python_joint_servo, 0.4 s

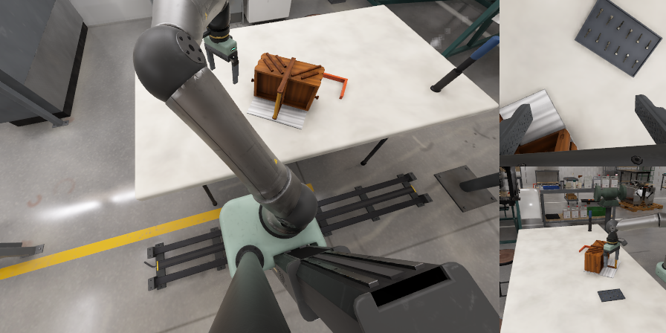R joints -48 43 -69 87 42 80 32, 579 68 183, -3 4 -100, 83 56 0, 110. Torso joints 394. Base. Camera -10 134 621, 39 -11 -91, -28 -96 0
arm.servo_j([-0.845, 0.751, -1.196, 1.511, 0.731, 1.399, 0.566])
arm.gripper.move(0.110)
torso.move(0.394)
base.move(0.000, 0.000, 0.000)

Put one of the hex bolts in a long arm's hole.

arm.servo_j([-0.928, 0.708, -1.105, 1.555, 0.658, 1.310, 0.219])
